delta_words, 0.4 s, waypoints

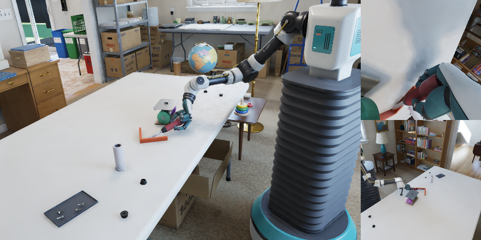R -58 635 1295, -81 32 -49, 58 58 -58, 23, tips 17 30 123, 23 68 125, 6 69 124, -10 43 56, -22 42 51. Base. Camera 682, -2 43 90, 100 4 0

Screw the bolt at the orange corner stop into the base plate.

R right 2 near 1 tipleft 1 close 14t499516495i500493499m500487495r500500500l501499500 B500500500
